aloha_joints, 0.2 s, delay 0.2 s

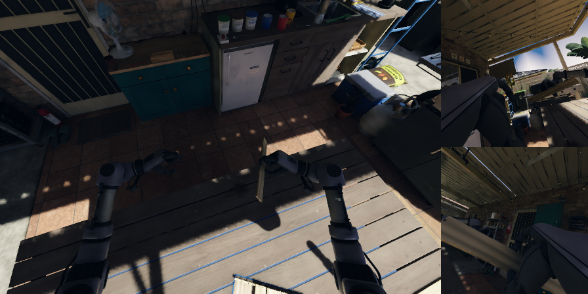R joints 9 27 96 110 -71 -54, 484 -171 980, 4 81 -59, 45 51 73, 21, tips 16 22 109, 23 70 110, 5 45 63, -12 43 56, -28 40 51. L joints 10 27 95 109 -70 -52, 493 172 982, 5 -81 -59, -49 50 -72, 30, tips 16 -16 108, 24 -78 109, 5 -43 74, -11 -40 66, -27 -38 59. Torso joints 578. Base. Head 0 60. Camera 227 0 1595, 50 0 -87, 0 -100 0
[0.177, 0.463, 1.661, 1.906, -1.214, -0.903, 0.31, 0.016, -0.016, 0.108, 0.024, -0.078, 0.109, 0.005, -0.043, 0.074, -0.011, -0.040, 0.066, -0.027, -0.038, 0.059, 0.165, 0.469, 1.672, 1.917, -1.240, -0.943, 0.21, 0.016, 0.022, 0.109, 0.023, 0.070, 0.110, 0.005, 0.045, 0.063, -0.012, 0.043, 0.056, -0.028, 0.040, 0.051, 0.578, 0.000, 0.000, 0.000, -0.002, 1.048]

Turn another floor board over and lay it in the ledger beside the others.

[0.228, 0.270, 1.486, 2.046, -1.271, -1.032, 0.32, 0.016, -0.016, 0.108, 0.023, -0.078, 0.109, 0.005, -0.043, 0.074, -0.011, -0.040, 0.066, -0.027, -0.038, 0.059, 0.192, 0.245, 1.544, 2.024, -1.259, -1.027, 0.06, 0.020, 0.043, 0.101, 0.021, 0.051, 0.099, 0.005, 0.045, 0.063, -0.012, 0.043, 0.056, -0.028, 0.041, 0.051, 0.578, 0.000, 0.000, 0.000, -0.002, 1.048]
